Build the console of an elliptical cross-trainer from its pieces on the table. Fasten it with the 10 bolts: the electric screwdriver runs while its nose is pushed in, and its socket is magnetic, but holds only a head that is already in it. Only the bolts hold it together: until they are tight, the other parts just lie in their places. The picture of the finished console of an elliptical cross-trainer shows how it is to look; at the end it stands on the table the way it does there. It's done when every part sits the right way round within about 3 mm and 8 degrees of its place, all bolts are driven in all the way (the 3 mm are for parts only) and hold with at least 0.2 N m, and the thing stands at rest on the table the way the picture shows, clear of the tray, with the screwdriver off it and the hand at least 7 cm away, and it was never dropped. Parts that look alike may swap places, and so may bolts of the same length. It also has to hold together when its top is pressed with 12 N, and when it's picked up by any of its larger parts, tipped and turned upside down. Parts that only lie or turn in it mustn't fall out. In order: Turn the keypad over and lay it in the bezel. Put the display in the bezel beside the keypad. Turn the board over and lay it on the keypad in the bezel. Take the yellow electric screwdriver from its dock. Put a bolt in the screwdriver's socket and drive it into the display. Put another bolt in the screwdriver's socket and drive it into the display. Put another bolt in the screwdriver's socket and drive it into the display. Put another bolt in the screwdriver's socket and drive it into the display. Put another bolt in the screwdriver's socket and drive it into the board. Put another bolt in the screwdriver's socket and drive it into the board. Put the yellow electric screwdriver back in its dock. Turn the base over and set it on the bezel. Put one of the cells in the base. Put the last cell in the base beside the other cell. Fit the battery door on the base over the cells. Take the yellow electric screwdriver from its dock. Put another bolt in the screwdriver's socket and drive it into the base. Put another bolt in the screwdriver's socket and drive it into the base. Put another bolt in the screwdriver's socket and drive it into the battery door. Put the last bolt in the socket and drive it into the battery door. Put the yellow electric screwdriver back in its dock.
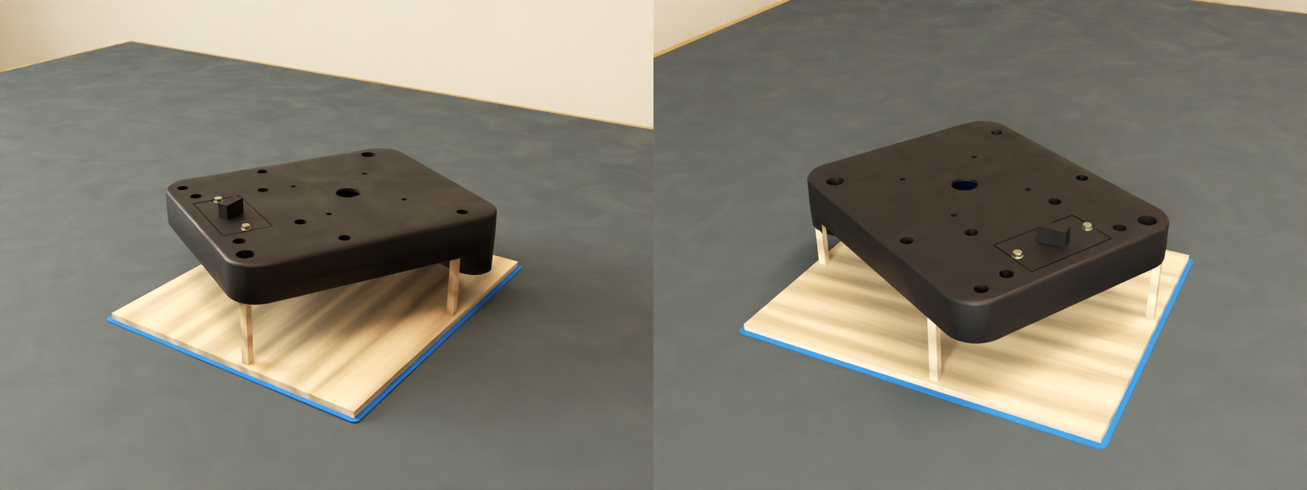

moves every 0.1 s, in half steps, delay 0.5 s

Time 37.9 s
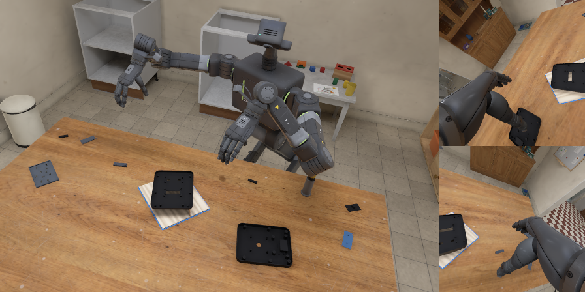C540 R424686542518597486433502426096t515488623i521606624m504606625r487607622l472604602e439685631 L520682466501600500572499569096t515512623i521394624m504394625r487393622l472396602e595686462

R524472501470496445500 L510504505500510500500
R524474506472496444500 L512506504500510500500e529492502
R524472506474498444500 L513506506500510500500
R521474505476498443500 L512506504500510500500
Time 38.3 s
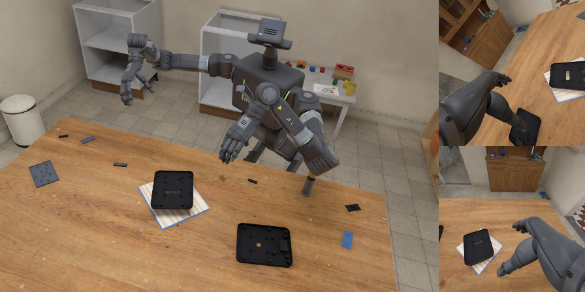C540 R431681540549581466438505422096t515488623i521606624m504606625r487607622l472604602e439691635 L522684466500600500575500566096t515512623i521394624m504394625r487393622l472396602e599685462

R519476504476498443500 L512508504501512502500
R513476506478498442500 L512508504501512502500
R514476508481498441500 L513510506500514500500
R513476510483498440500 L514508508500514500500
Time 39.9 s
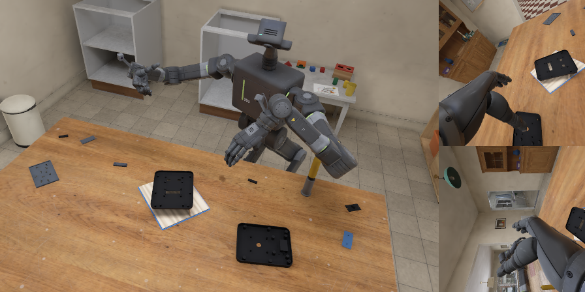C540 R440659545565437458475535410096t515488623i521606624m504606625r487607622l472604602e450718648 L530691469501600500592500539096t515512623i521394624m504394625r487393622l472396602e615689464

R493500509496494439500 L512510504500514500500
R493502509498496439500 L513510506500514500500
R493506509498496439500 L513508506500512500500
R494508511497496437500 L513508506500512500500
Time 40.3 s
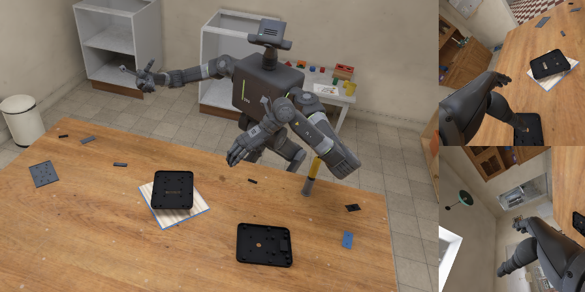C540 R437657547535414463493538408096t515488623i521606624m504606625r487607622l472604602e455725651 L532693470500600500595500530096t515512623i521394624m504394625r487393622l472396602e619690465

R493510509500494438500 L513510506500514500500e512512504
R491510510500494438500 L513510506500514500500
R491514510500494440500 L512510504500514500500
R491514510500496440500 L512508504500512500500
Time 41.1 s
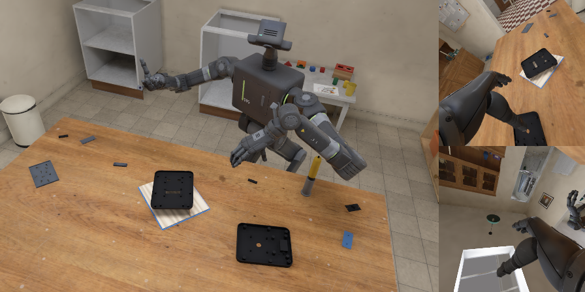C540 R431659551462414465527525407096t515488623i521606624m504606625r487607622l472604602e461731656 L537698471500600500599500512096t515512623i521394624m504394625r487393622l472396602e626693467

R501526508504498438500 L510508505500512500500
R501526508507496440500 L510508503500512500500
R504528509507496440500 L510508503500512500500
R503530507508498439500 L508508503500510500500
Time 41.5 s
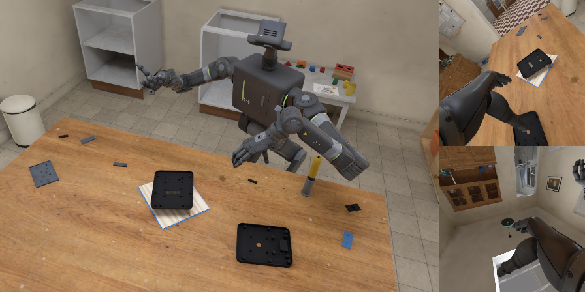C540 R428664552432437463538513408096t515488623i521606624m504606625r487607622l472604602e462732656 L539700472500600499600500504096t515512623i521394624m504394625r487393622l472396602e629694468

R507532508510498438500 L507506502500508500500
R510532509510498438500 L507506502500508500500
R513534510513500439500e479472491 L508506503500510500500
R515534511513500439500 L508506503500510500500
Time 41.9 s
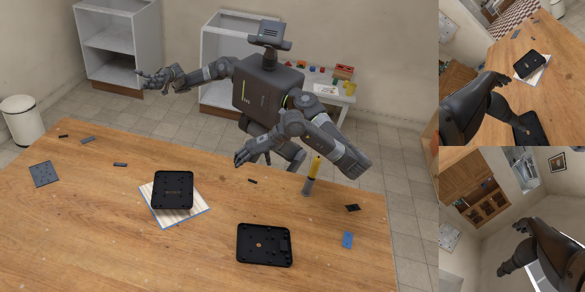C540 R428671554413471459543499410096t515488623i521606624m504606625r487607622l472604602e459729655 L541702473500600499600500496096t515512623i521394624m504394625r487393622l472396602e632694469

R515532511515500440500 L508504503500508500500
R518534512517500440500 L507504502502506499500
R518534514520500441500 L507504502500506500500
R522536517520498441500 L505504502500508500500
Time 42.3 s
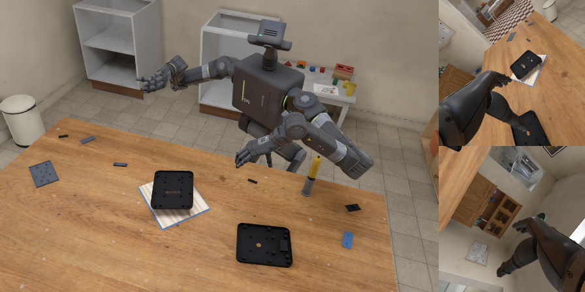C540 R429679555410511458541488410096t515488623i521606624m504606625r487607622l472604602e455724654 L543703473500600499599500490096t515512623i521394624m504394625r487393622l472396602e634694470

R522534519523498442500 L505504502500508500500
R525534520525500443500e484480487 L505504502500506500500
R528534521528500444500 L505504502500504500500
R532536522528498444500 L505504502500504500500
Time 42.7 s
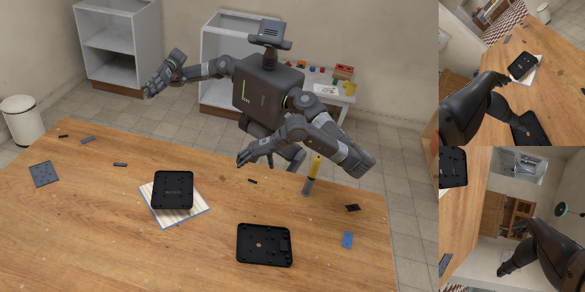C540 R433687558422549461535482408096t515488623i521606624m504606625r487607622l472604602e451718652 L544704473500600500599500484096t515512623i521394624m504394625r487393622l472396602e635694471

R532534522528498446500 L504504500500506500500
R530532523530498450500 L505502502
R527528520528498455500 L503502503500504500500
R524526517524498463500
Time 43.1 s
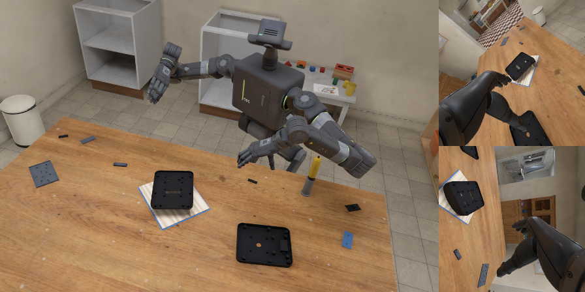C540 R439695562448580471529484405096t515488623i521606624m504606625r487607622l472604602e449713650 L545705474500600499598500480096t515512623i521394624m504394625r487393622l472396602e636694472

R518520514519498471500 L503500501500504500500
R515516511513500478500 L503500501
R509508507508500486500
hold
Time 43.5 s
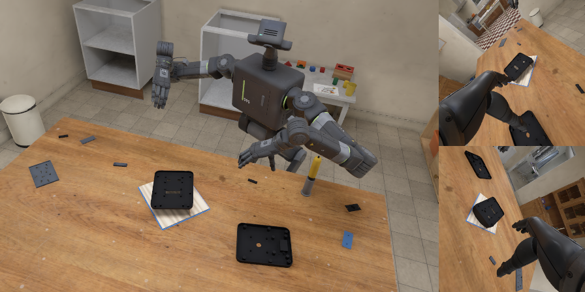C540 R446703567479597488526494404096t515488623i521606624m504606625r487607622l472604602e447711648 L546706474500600499597500477096t515512623i521394624m504394625r487393622l472396602e637694472

hold
hold
hold
hold
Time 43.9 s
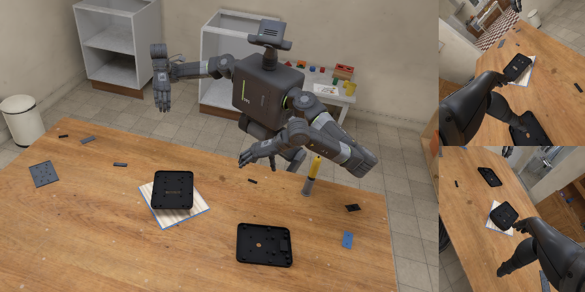C540 R450707569498600499526499403096t515488623i521606624m504606625r487607622l472604602e447711647 L547707474500600499597500475096t515512623i521394624m504394625r487393622l472396602e638694472

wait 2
B500500501
B500500509
B500500523
B500500539
B500500552
B500500563
B500500571
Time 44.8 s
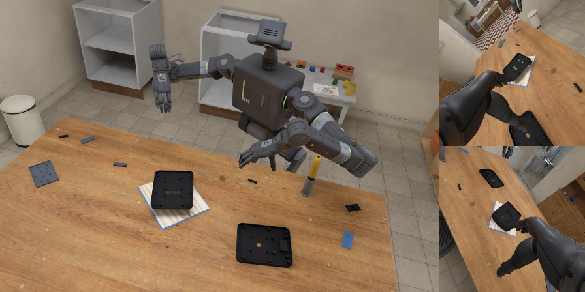C540 R450707569499600500527500404096t515488623i521606624m504606625r487607622l472604602e446711646 L547707474500600499597500475096t515512623i521394624m504394625r487393622l472396602e638694473

B500500575
B500500576
B500500572
B500500564
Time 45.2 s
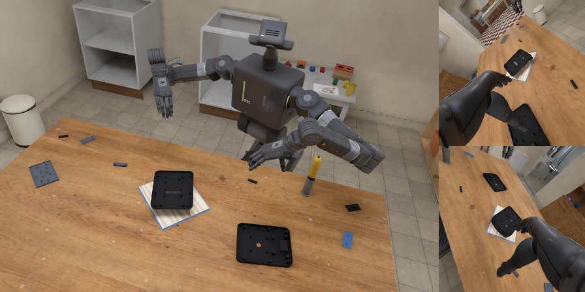C540 R454707556499600500538500407096t515488623i521606624m504606625r487607622l472604602e439711629 L561707473500600499599500487096t515512623i521394624m504394625r487393622l472396602e654694484

B500500555
B500500541
B500500527
B500500512
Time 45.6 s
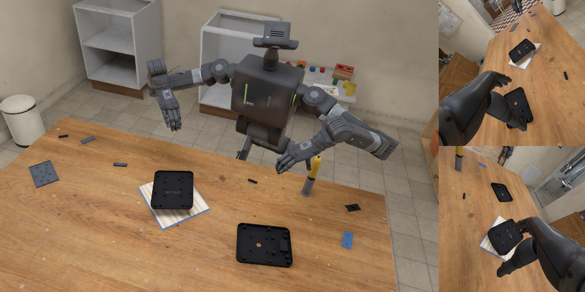C540 R463707533499600500557500418096t515488623i521606624m504606625r487607622l472604602e434711601 L586707475500600499600500508096t515512623i521394624m504394625r487393622l472396602e674694506

hold
hold
hold
hold
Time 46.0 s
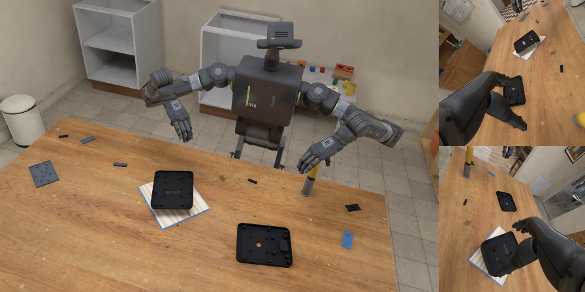C540 R473707518499600500568500427096t515488623i521606624m504606625r487607622l472604602e433711584 L602707479500600499597500523096t515512623i521394624m504394625r487393622l472396602e684694520

hold
hold
hold
hold
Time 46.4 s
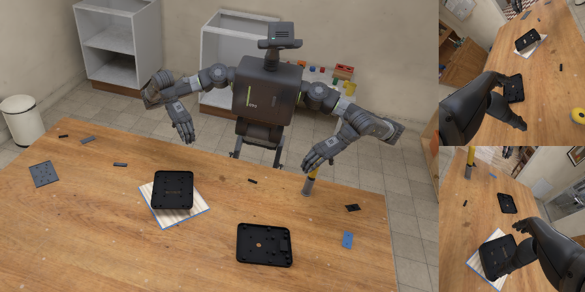C540 R473707517499600500569500428096t515488623i521606624m504606625r487607622l472604602e433711584 L603707479500600499597500524096t515512623i521394624m504394625r487393622l472396602e684694521

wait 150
E498500
E483498
E456495
E421490
E389486
E366483
E356483
E361483
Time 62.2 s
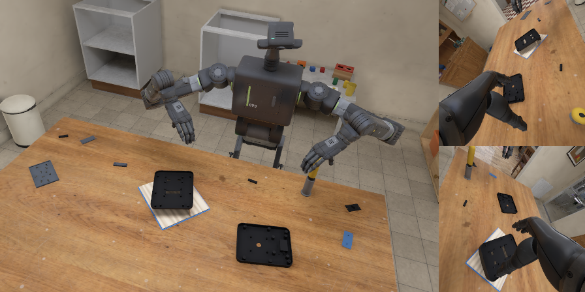C540 R473707517499600500569500428096t515488623i521606624m504606625r487607622l472604602e433711584 L603707479500600499597500524096t515512623i521394624m504394625r487393622l472396602e684694521

E379485
E409489
E445494
hold
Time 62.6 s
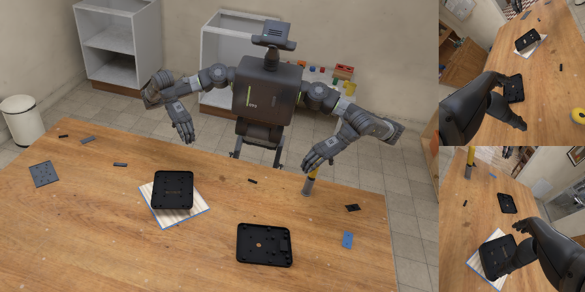C540 R473707517499600500569500428096t515488623i521606624m504606625r487607622l472604602e433711584 L603707479500600499597500524096t515512623i521394624m504394625r487393622l472396602e684694521

hold
hold
hold
hold
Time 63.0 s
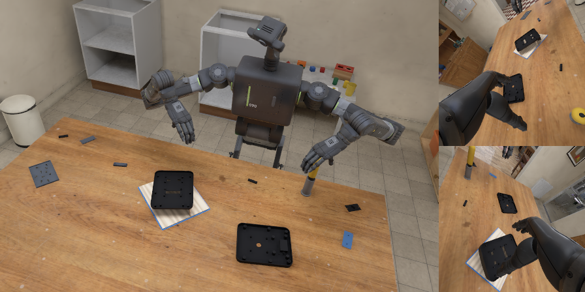C540 R473707517499600500569500428096t515488623i521606624m504606625r487607622l472604602e433711584 L603707479500600499597500524096t515512623i521394624m504394625r487393622l472396602e684694521

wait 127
Ri499500500m500493500r500499500
Ri497500500m500467494r500480501l501492504
Ri495500500m501445473r501448487l503463506
Rm502451457r502438457l507439486
Ri497500500m502474462r502460448l506448460
Rr502488462l504475456
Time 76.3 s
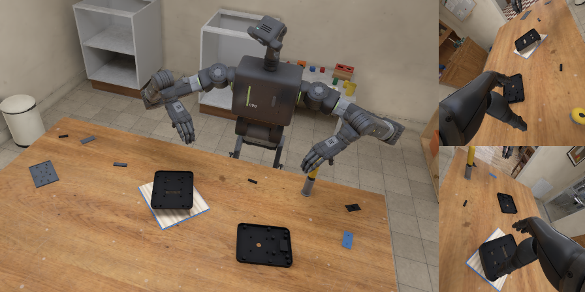C540 R473707517499600500569500428096t515488623i521606624m504606625r487607622l472604602e433711584 L603707479500600499597500524096t515512623i521394624m504394625r487393622l472396602e684694521

Rm500497492r501499488l500497475
Rm500499494r500500498l500500492
Rm500500496r500500498l501500498
Rr500500497l500500496
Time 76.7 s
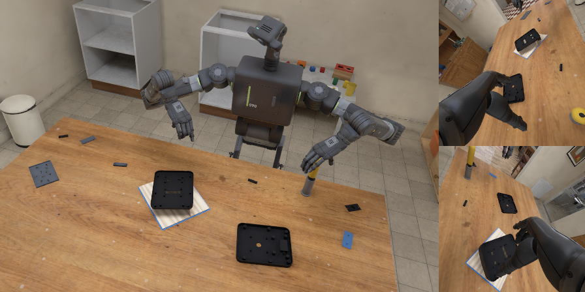C540 R473707517499600500569500428073t515488623i516604624m505547590r489544593l477550599e433711584 L603707479500600499597500524096t515512623i521394624m504394625r487393622l472396602e684694521

Rl500501497
Rr500500499l500500498
Rl500500499
Ri500496501
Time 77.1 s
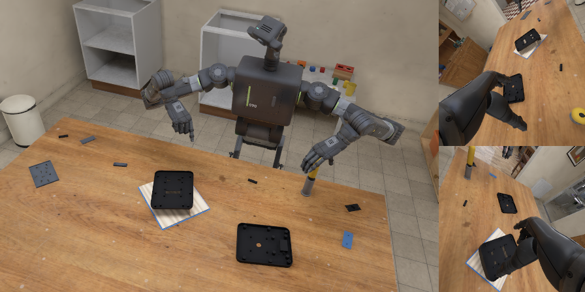C540 R473707517499600500569500428072t515488623i515605624m506543575r490540569l479538563e433711584 L603707479500600499597500524096t515512623i521394624m504394625r487393622l472396602e684694521

R489506504500502500500t500506501i500490501
R474518510500508500500t500511501i500485500
R454536517500514500500t500512501i500487495
R434552523500520500500t500510499i500487487
R421562527500524500500t500510493i501488484e504514596
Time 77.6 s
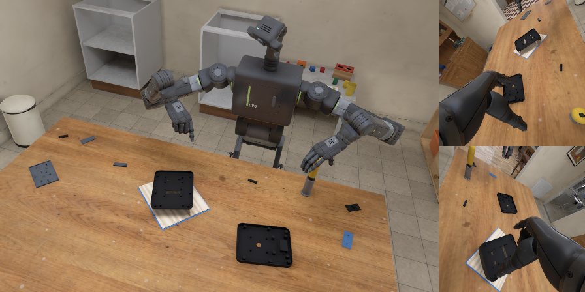C540 R473707517499600500569500428071t515488623i515604624m506543574r490540566l478539560e433711584 L603707479500600499597500524096t515512623i521394624m504394625r487393622l472396602e684694521

R414566527500528500500t500512485i501490488
R410568524500528500500t500511484i501490495
R410568524502528501500t501510489i501494499
R412570523502528501500t501512495i500495500
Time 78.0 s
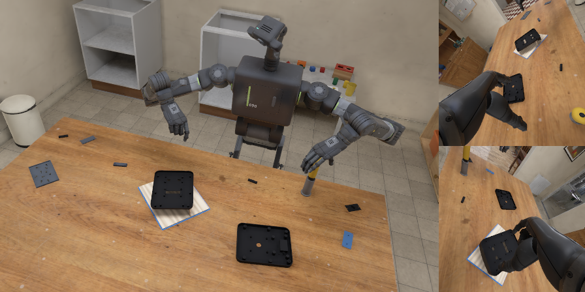C540 R465713520500600500563500422048t515501624i515584619m506543574r490540566l478539559e432712595 L603707479500600499597500524096t515512623i521394624m504394625r487393622l472396602e684694521

R412572523502528501500t501506500i500499500
R412574525500528500500t500504499i501493498m500500498r500501498l501500499
R412572528500528500500t500509497i502486495m500500497r500500497l501500497
R414572527502528501500t502517493i504480490m500500497r500500497
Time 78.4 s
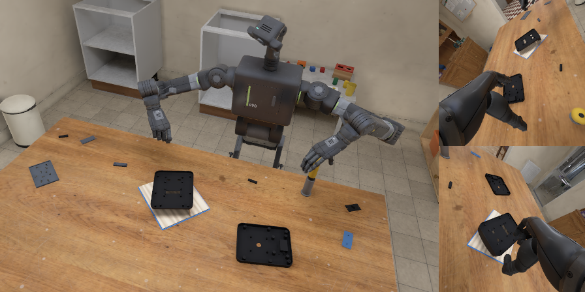C540 R449726525500600499548499412026t516516608i517571607m506543574r490540566l478539559e436718610 L603707480500600499597500524096t515512623i521394624m504394625r487393622l472396602e684694521

R412574523502528501500t502517494i503487494m500500497r500500497l501500497
R410576521502528501500t500494503i498512506m500500502r500500502l500500502
R412572523500528503500i497516508m500500504r500500502
R413568524500526503500t499489504i497514505
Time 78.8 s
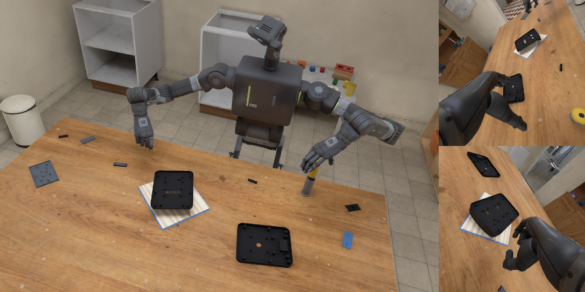C540 R431740530500600499530499405013t517525606i518563605m506543573r490540565l479539558e442727617 L603707480500600499597500524096t515512623i521394624m504394625r487393622l472396602e684694521

R419564523500526500500r500500501l500500501
R433562519500522500500l500500501
R452560513500516500500
R471552508500510503500
